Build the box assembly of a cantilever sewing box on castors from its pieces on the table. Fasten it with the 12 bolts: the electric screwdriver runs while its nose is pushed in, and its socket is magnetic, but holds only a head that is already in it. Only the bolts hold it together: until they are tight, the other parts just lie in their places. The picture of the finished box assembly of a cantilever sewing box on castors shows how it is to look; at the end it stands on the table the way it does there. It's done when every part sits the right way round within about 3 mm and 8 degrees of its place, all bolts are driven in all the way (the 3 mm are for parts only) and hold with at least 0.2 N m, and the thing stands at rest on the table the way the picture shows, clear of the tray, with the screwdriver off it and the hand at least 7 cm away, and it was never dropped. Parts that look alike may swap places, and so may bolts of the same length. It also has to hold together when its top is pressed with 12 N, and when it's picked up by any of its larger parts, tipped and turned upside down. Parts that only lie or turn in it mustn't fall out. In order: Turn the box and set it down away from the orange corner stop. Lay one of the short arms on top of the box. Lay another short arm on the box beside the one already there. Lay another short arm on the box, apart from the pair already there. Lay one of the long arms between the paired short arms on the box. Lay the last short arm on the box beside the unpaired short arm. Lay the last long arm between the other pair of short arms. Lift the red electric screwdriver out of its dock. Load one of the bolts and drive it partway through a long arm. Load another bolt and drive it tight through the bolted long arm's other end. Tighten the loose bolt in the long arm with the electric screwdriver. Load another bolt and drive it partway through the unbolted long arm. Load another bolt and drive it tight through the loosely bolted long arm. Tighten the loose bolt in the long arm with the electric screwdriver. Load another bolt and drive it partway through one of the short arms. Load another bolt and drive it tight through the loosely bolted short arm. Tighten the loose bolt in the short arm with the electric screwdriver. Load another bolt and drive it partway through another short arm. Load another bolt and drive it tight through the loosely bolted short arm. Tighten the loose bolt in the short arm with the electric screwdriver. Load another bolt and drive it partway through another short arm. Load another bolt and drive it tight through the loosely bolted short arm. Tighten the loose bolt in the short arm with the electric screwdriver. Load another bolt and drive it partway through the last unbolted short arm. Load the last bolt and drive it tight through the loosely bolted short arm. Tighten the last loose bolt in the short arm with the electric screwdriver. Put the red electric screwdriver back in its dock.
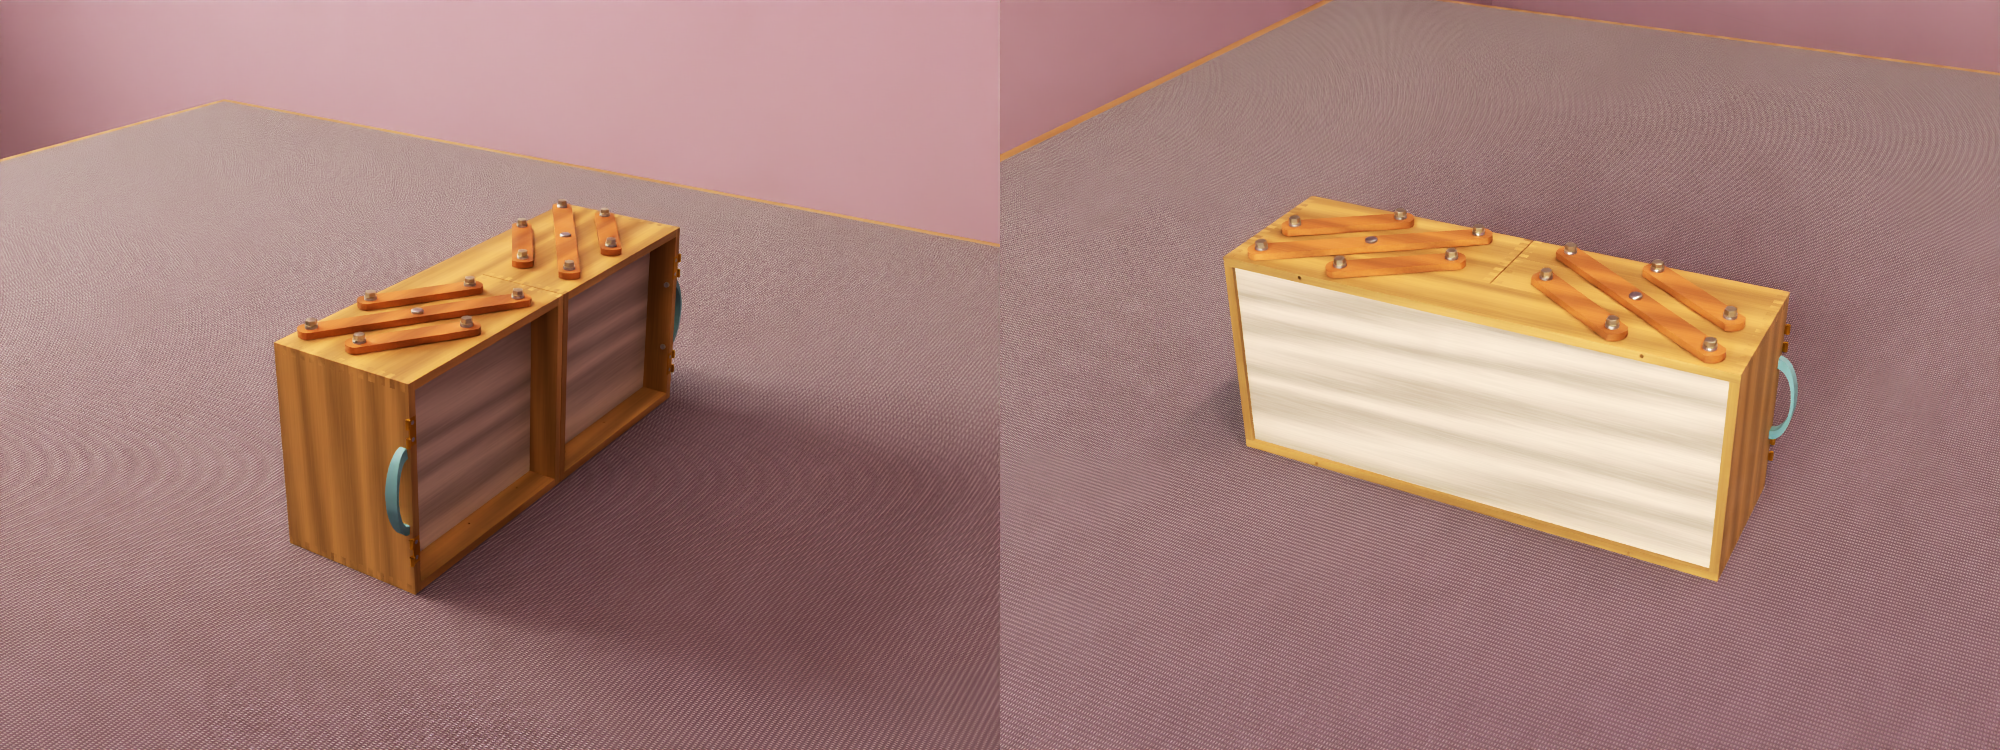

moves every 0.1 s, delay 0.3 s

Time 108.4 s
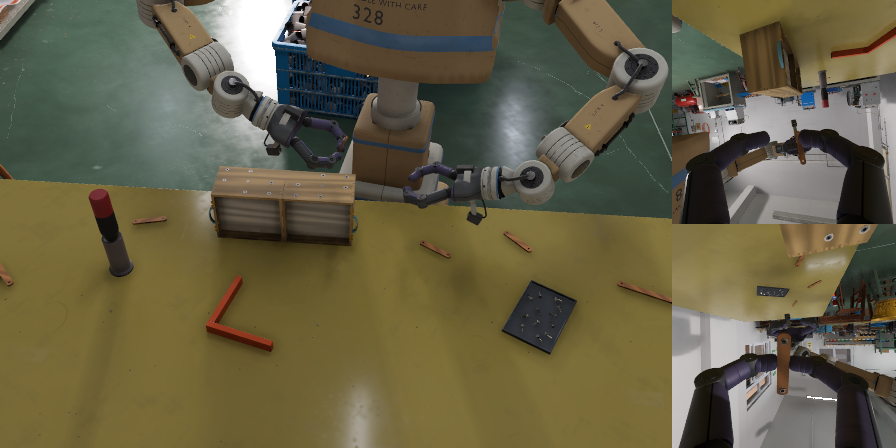C544 R505692492588537472533493594009t500487630i500511630e414648561 L536708488410532529466491406029t500523630i500477631e636659510

R486505508506501511500 L512529505490505477500
R486505508506501511500 L512528505490506477500
R487505508506501511500 L511528506491506477500
R487506509506502510500 L510528506491506478500
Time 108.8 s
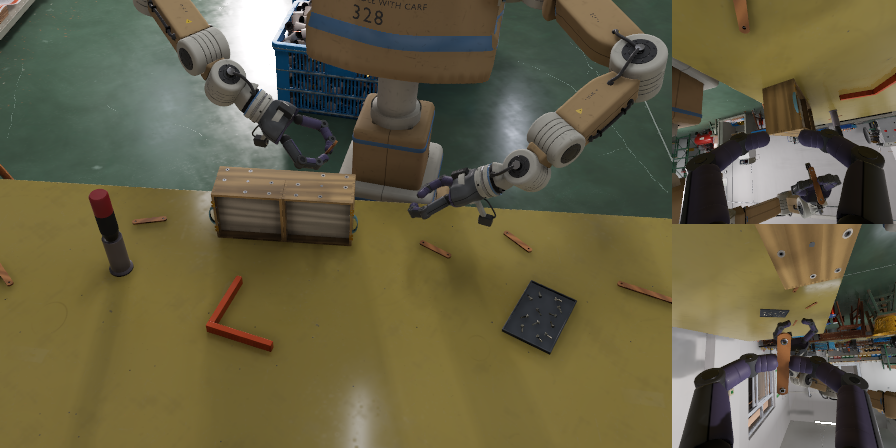C544 R498696495581552474536490593009t500487630i500511630e413642562 L541721490427562528457490410029t500523630i500477631e632651506

R487506509506502510500 L509527505491505479500
R487506508506502511500 L509528505492505481500
R488506507505501511500e507484494 L507526505494504486500
R488506507505501511500 L504523504496502490500
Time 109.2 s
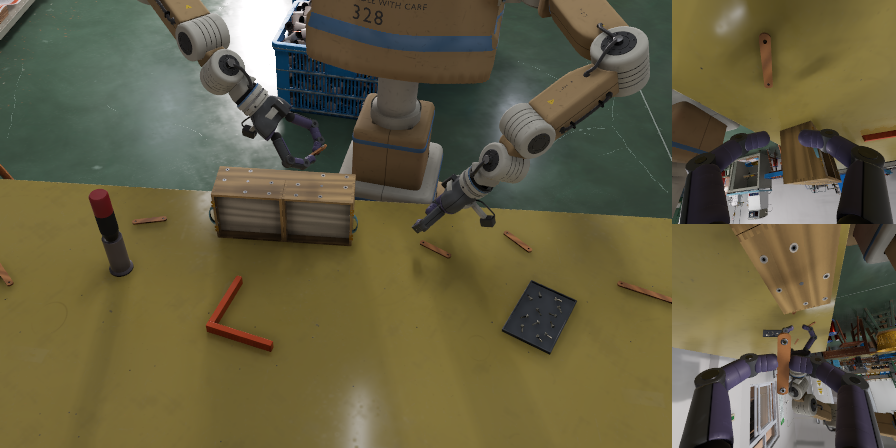C544 R492699498572566477540488591009t500487630i500512630e413636562 L546734492453585524447494415029t500523630i500477631e622646503

R488506508505502511500 L503518503498501494500
R488506508506503511500 L502512502
R488506509505502511500 L501505502
R488506509505502511500
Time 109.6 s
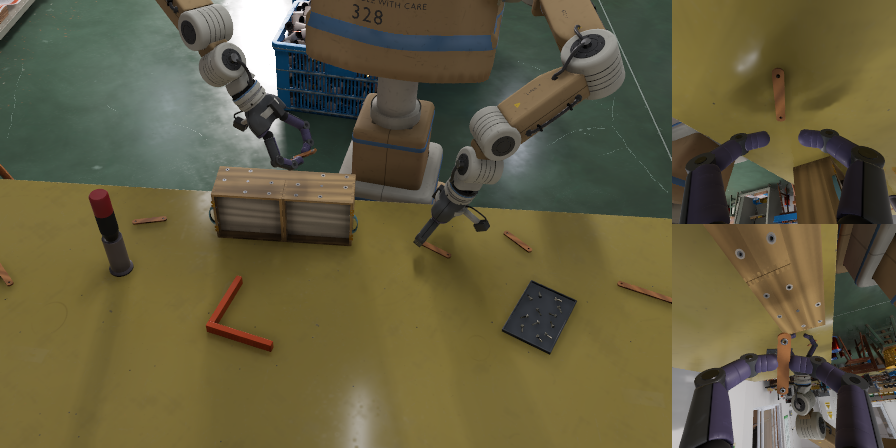C544 R486702501561577481544488589009t500487630i500512630e415631561 L550746493473595519442500419029t500523630i500477631e610648501

R488506509505502511500
R488506508505502511500
R488506508505502511500
R489506508505503511500
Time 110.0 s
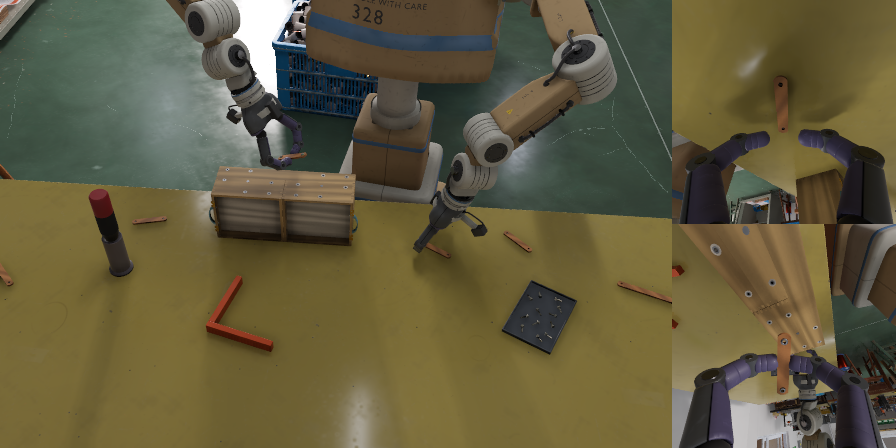C544 R480706504547587485549489587009t500487630i500512630e417627559 L550749494475595518442501419029t500523630i500477631e608650501

R488506508505503511500
R488507508504502511500
R488507508504502511500
R488507508504503511500
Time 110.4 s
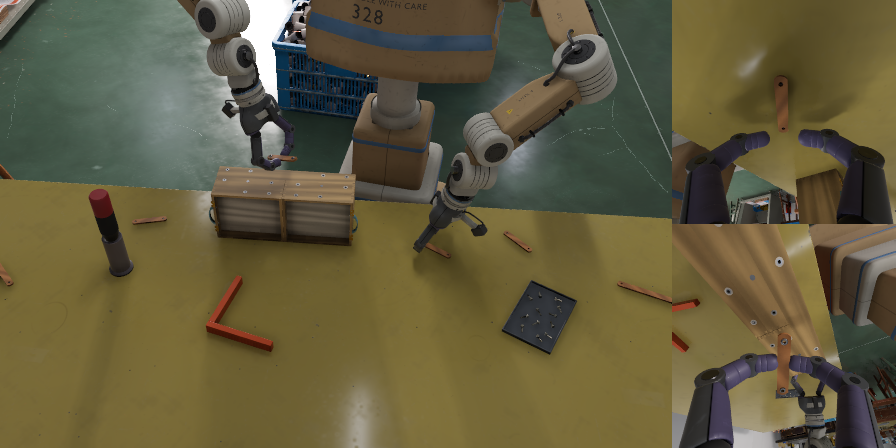C544 R475709507533594489553491584009t500487630i500512630e421623557 L550749494475595518442500419029t500523630i500477631e608650501

R487507508504503511500
R487507508504503511500
R489507507504502510500
R491508506503502509500
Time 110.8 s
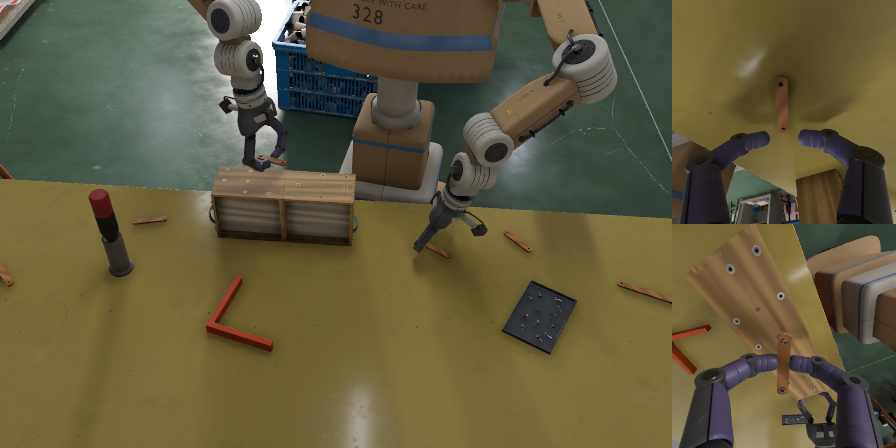C544 R469713510518598494557494582009t500487630i500512630e425621554 L550749494475595518442500419029t500523630i500477631e608650501

R493508505502501507500
R496507504501501504500 L500499501
R499505502
R500503501
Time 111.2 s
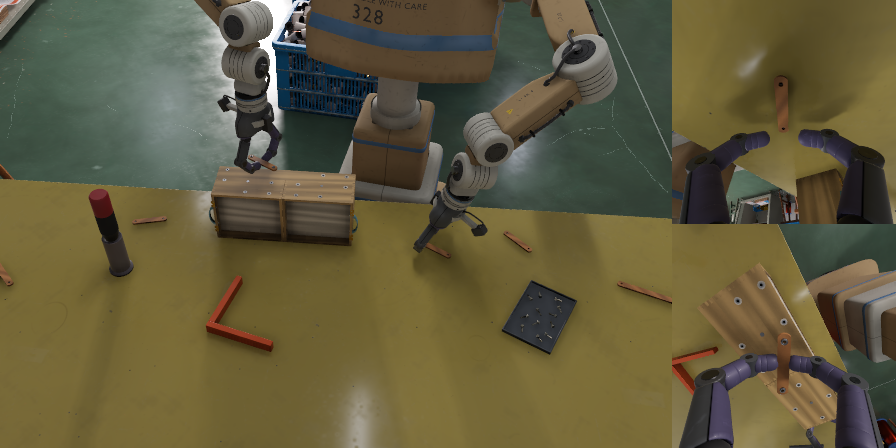C544 R463716512504600499561499579009t500487630i500512630e429621551 L550749494475595518442500419029t500523630i500477631e608650501

R500501501
Re505498498
hold
hold
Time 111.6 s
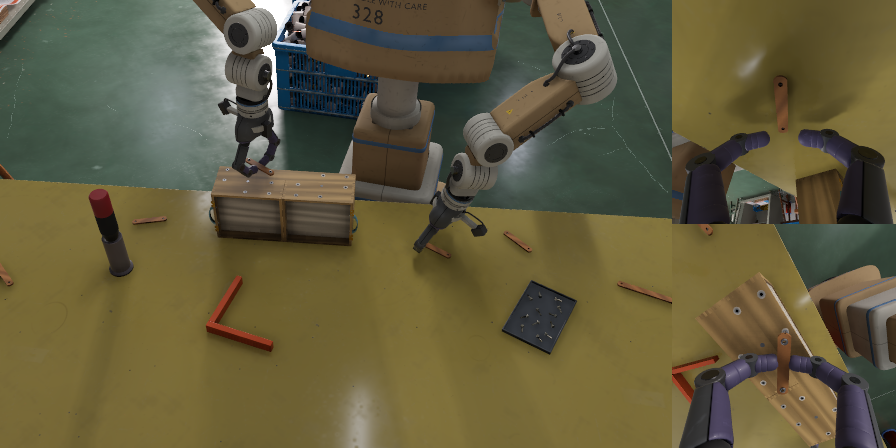C544 R462719513500600500562500579009t500487630i500512630e431622549 L550749494475595518442500419029t500523630i500477631e608650501

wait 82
R501500502
R501502502
R500504502500501500500
R500505501
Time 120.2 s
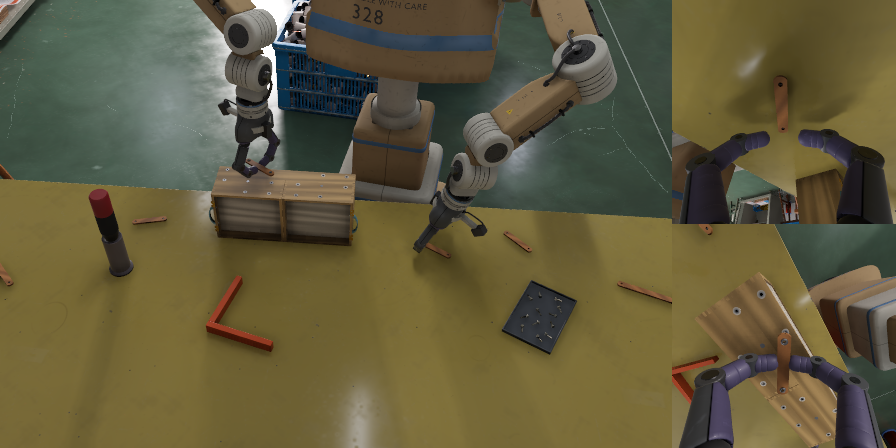C544 R462719513500600500561500579009t500487630i500512630e431622549 L550749494475595518442500419029t500523630i500477631e608650501

R501505501499501499500
R501505501
R501504501
R501502501
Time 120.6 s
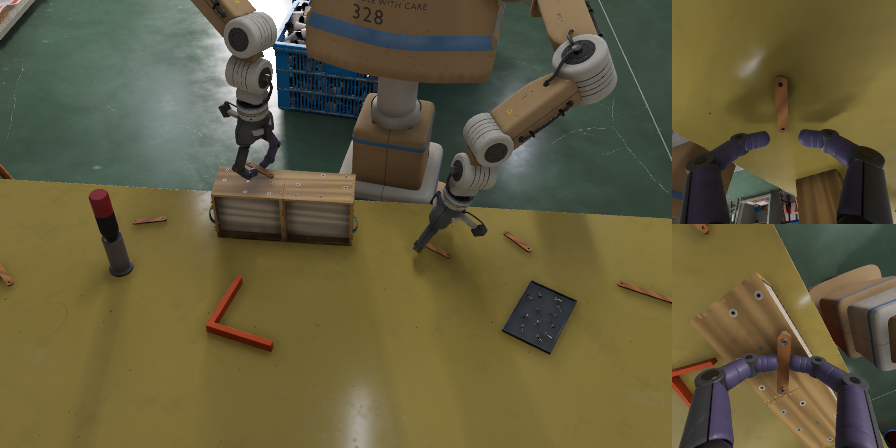C544 R462721513500600500562500578009t500487630i500512630e431623549 L550749494475595518442500419029t500523630i500477631e608650501

R501500501
hold
R500499501
Rt500502499i500498499
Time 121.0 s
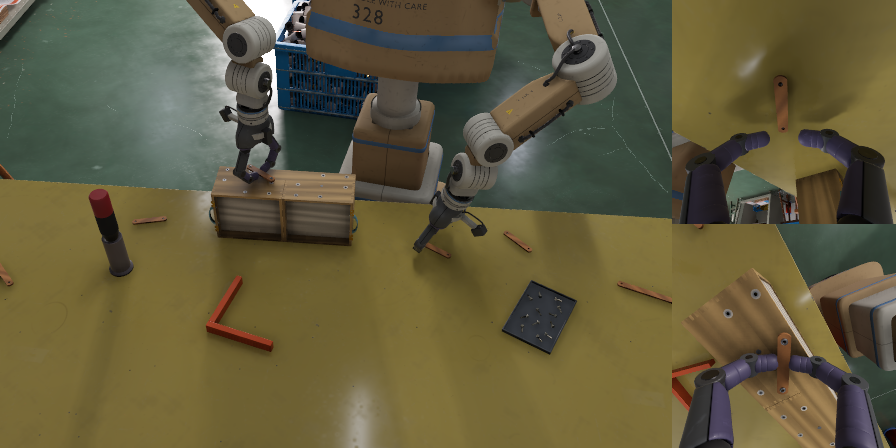C544 R462723513501600499562500578009t500487630i500512630e430625549 L550749494475595518442500419029t500523630i500477631e608650501

Rt500499500i500499500
Rt500498500i500502500
Rt500498500
hold
hold
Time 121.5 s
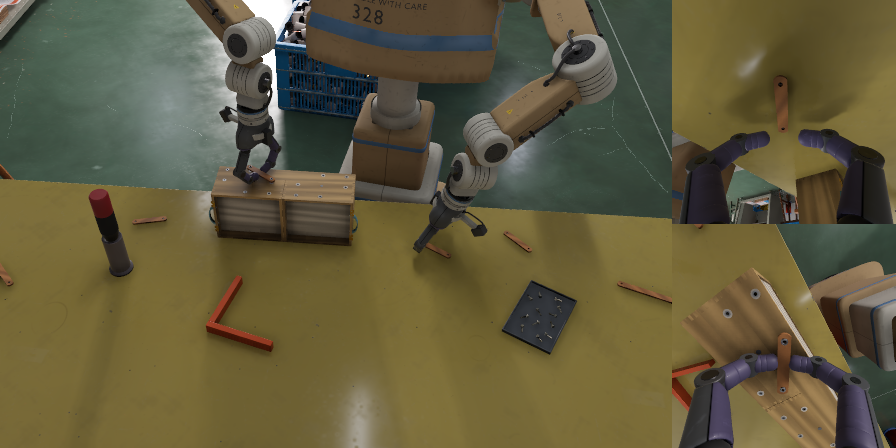C544 R462724513501600499562500578010t500486630i500512630e430625549 L550749494475595518442500419029t500523630i500477631e608650501

Rt500499500i500501500
Ri500502500
R500496502t500498500i500503500
R500494502
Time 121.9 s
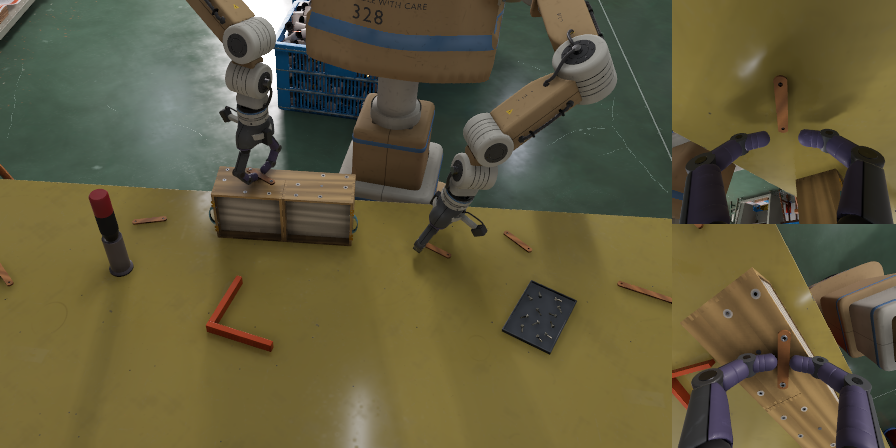C544 R462724513501600499562500578013t500484630i500514630e430625549 L550749494475595518442500419029t500523630i500477631e608650501

R501492501t500498500i500503501
R501492501
R501492501t500498500
R500494501t500499500i500501500
R500496501
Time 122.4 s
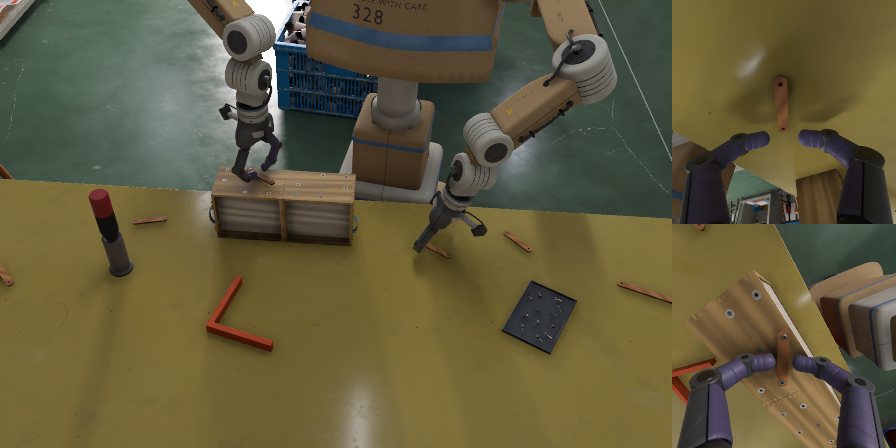C544 R462722513501600499562500578018t500483630i500517630e430624549 L550749494475595518442500419029t500523630i500477631e608650501

hold
R500498501
hold
hold
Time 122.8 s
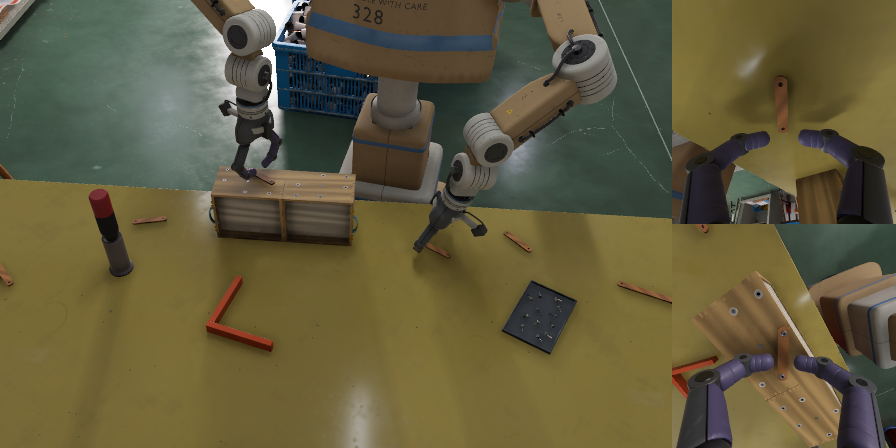C544 R462720513501600499562500578021t500481630i500518631e430623550 L550749494475595518442500419029t500523630i500477631e608650501

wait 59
Lt500499500i500501500
L501500501
L501501501t500497500i500503500
L502503500t500498499i500503498
L502504500499501500500t500496498i500506497
L502505500t500496498i500507497
L502506500t500496499i500507498
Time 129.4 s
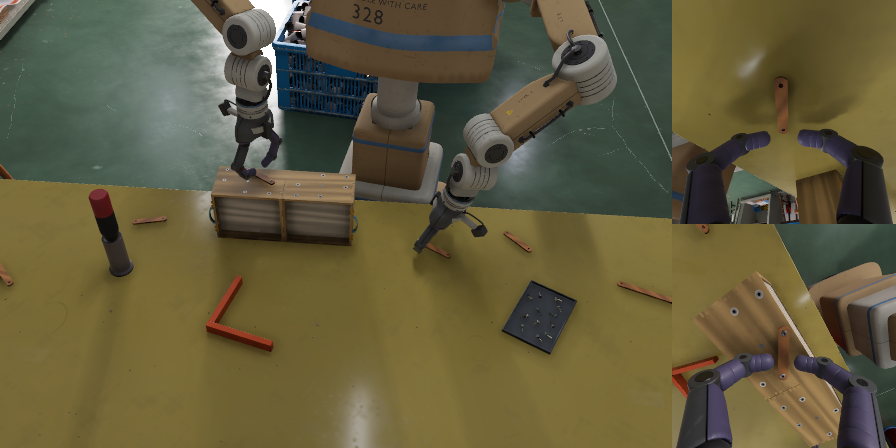C544 R462720513501600499562500578021t500481630i500518631e430623550 L550750494475595518442500419027t500522630i500478631e608650501

L501506501t500497499
L501505502t500502502i500496503
hold
hold
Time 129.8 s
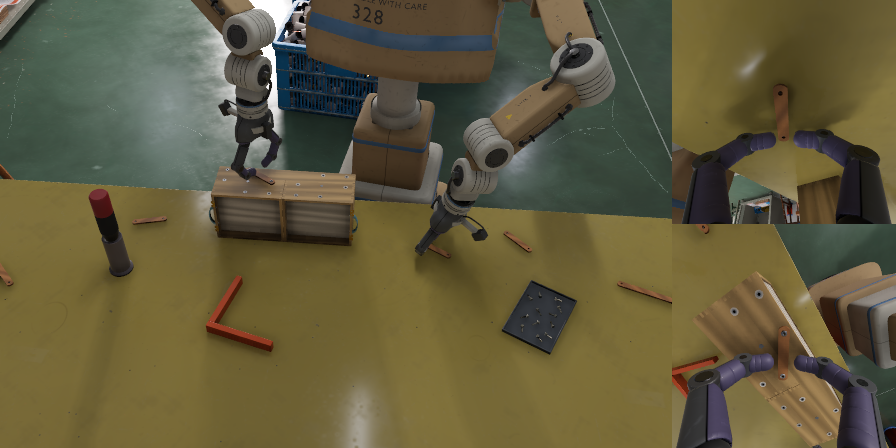C544 R462720513501600499562500578021t500481630i500518631e430623550 L551753493476595518441500419015t500517628i500485628e608652501

hold
L500499501
Li500499500
L500499501
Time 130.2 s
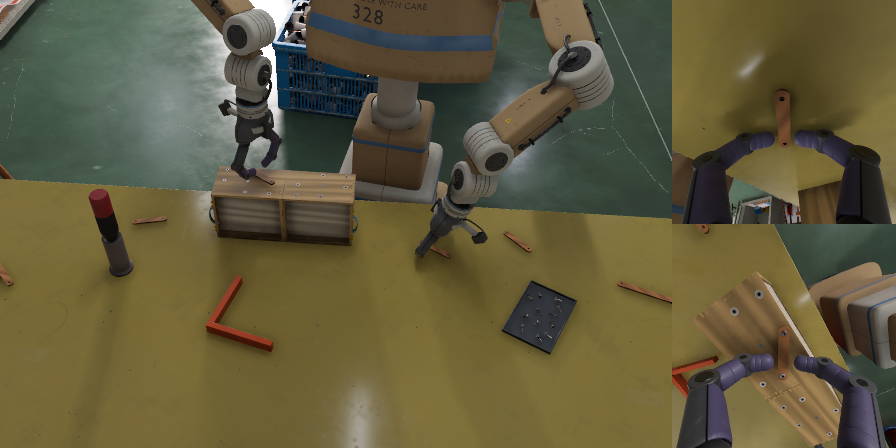C544 R462720513501600499562500578021t500481630i500518631e430623550 L551754493475595518441500419020t500519630i500482631e608653501

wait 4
Lt500499500i500501500
Lt500497499i500504499
Lt500495498i500507497
L500500501t500495497i500508496
Lt500496498i500507497
L501500501t500497499
Lt500499501i500501501
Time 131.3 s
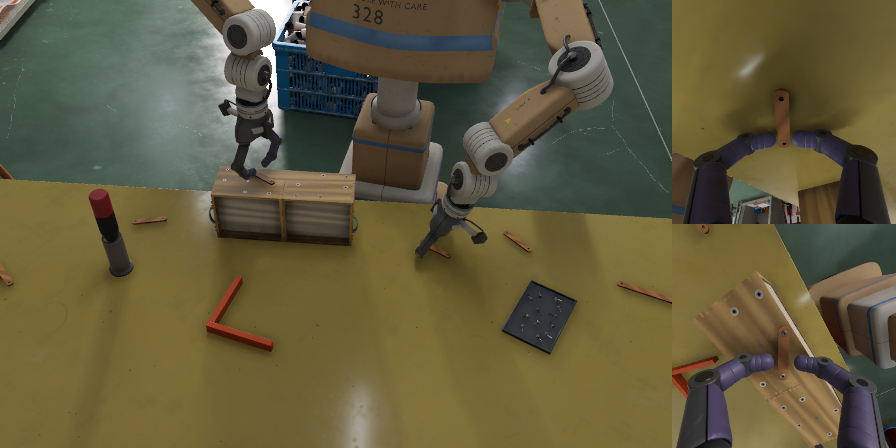C544 R462720513501600499562500578021t500481630i500518631e430623550 L551754493475595518441500419013t500516629i500486629e608653502

Lt500498500i500503499
L501500501
Lt500496500i500505499
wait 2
Lt500497499i500506498
hold
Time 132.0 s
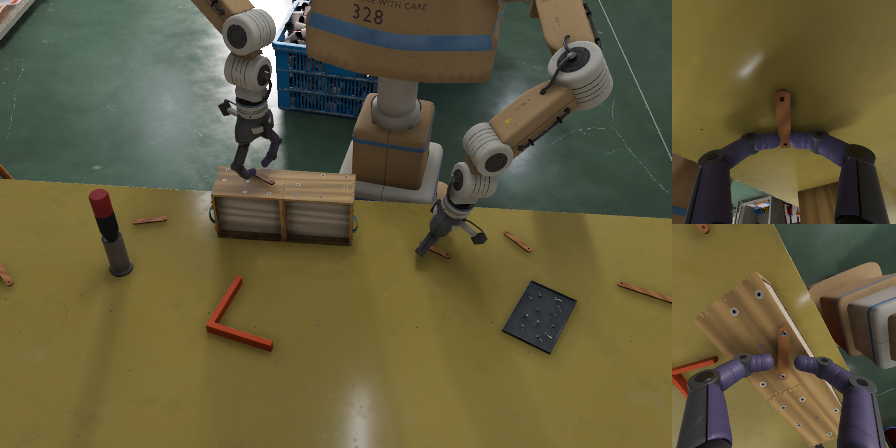C544 R462720513501600499562500578021t500481630i500518631e430623550 L551755493475595518441500419007t500513628i500489628e607653502

hold
hold
hold
Le502511502
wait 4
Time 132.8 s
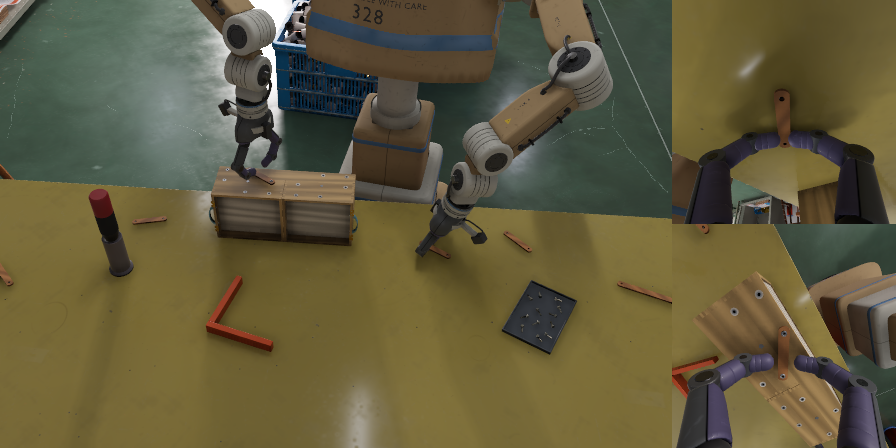C544 R462720513501600499562500578021t500481630i500518631e430623550 L551754493475595518441500419007t500513629i500488629e608654502

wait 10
Li500506497
hold
hold
hold
hold
hold
L501500502
R501498500500500499500 L501498501
R503496500499499497500t500499500i500501500 L501495501
R505494500498498495500 L500490501t500496499i500507497
R507493500497498493500 L500486501501500501500t500495498
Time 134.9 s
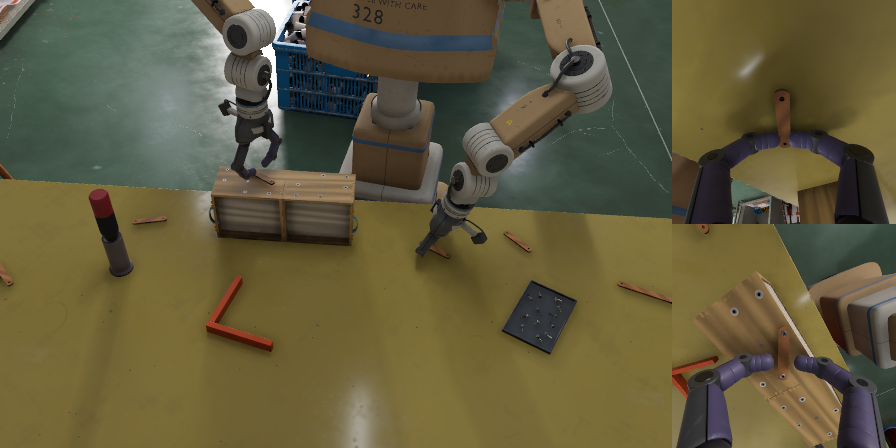C544 R462720513501600499562500578021t500481630i500518631e430623550 L551754493475595518441500419007t500513629i500489629e609655502

R508492500497498491500i500501500 L499483501501499503500
R509491500497497489500t500499500i500501500 L497482501502499504500i500507497
R509490499497496489500i500501500 L496482501503498506500
R510490499496497489500t500498500i500502500 L494481503504498509500t500495497
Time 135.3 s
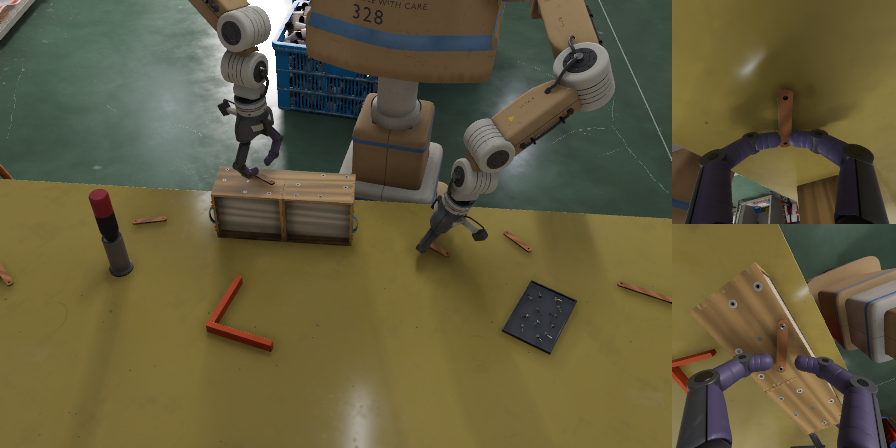C544 R464718512508600497561498579022t500480630i500519631e427623552 L551751493475595518441500419007t500513630i500489629e610653502

R509490498496497489500t500499500 L494481503504497510500
R509490498496497488500t500499500 L494482504504497511500
R509490498496497489500t500499500e490504510 L493483503504497511500
R509491499496497489500i500501500 L492483503504498511500
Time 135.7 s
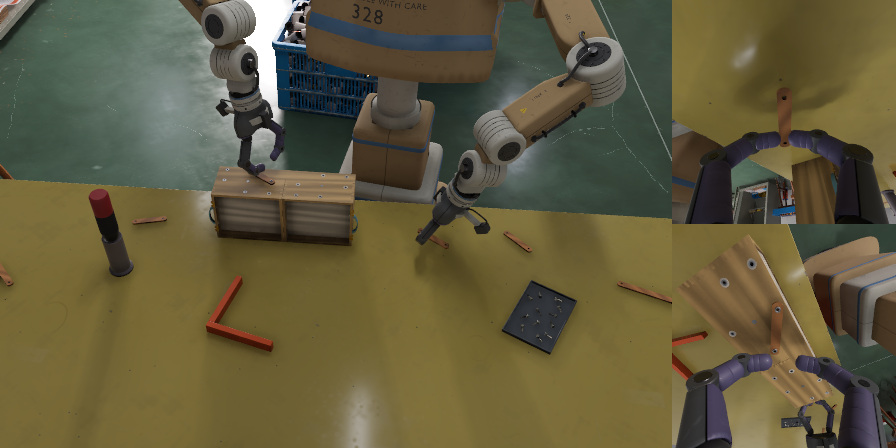C544 R468715511523597493556492582024t500479630i500520631e421624556 L549744493466592520443498418007t500513630i500489629e615651502

R510490499496497489500t500499500 L493483502504498510500
R510490498495497489500t500499500i500501500 L492482502505497511500
R509491499495497489500t500499500i500501500 L492482502505497511500
R509492499495497489500 L492482503505497511500
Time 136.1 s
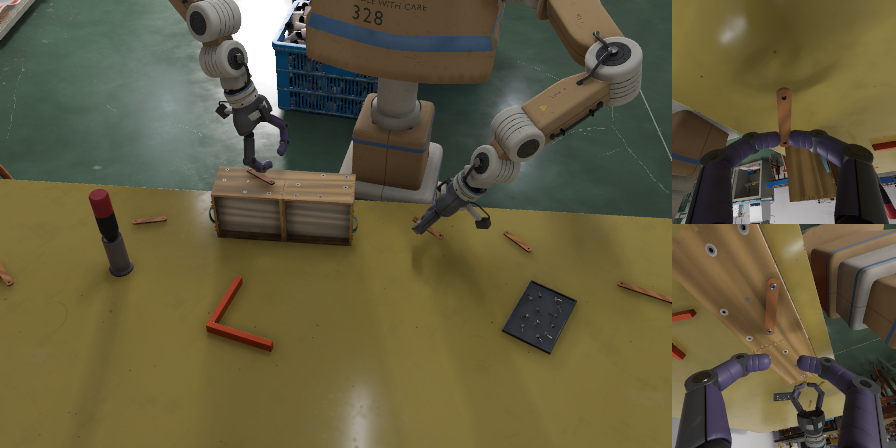C544 R472711510538592490551488585027t500478630i500521631e416626561 L545737494452585523447494415007t500513630i500489629e622652503

R509491499495498489500 L493482503504497511500
R509491500495498489500 L493483503504498511500
R509490500495497489500 L493483502505498511500
R509491499495497489500 L493483502505498510500
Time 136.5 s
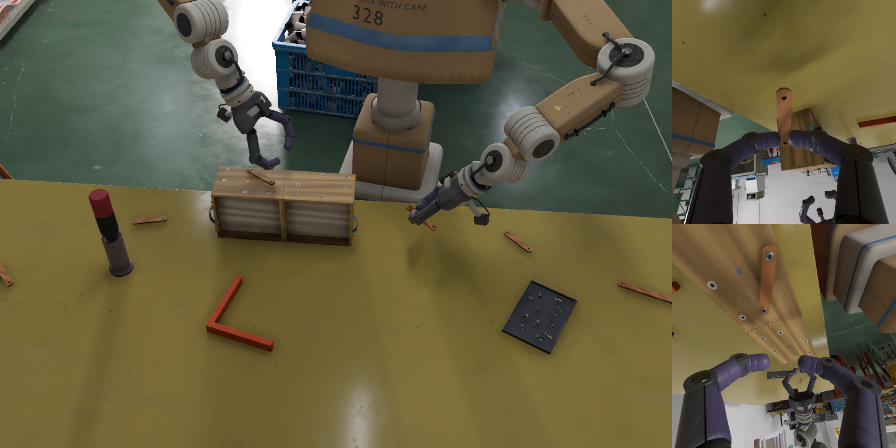C544 R476707509553584486545486588029t500477630i500522631e412629565 L541730495439575526452491413007t500513630i500489629e628653505

R509491498495498489500 L493483502505497510500
R509491498495498489500 L493482502505497511500
R510490498494498489500 L493483503505498511500
R510491498494498489500 L492482503505498511500
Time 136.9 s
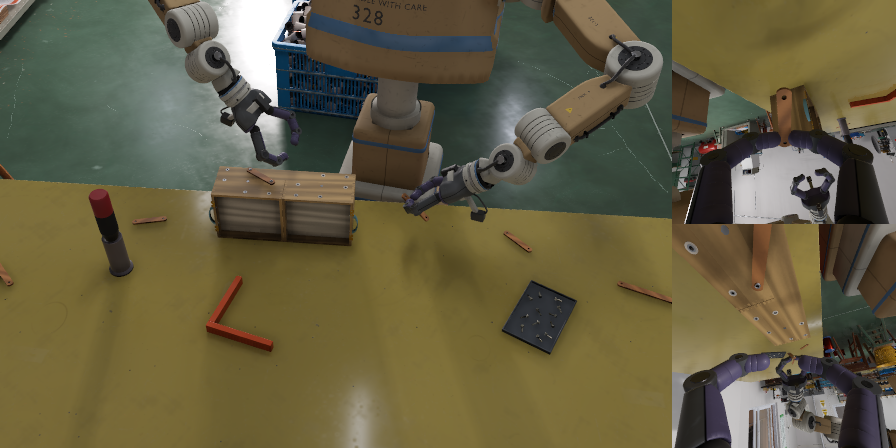C544 R481704508566574483540486591029t500477630i500523631e409634569 L538723496428563528456490411007t500513630i500489629e632656507

R510491498494498489500 L492482503505498511500
R509491498495498489500 L492483502505498511500
R509491499495498489500 L492483502505498511500
R510491499494499489500 L493483503505498511500
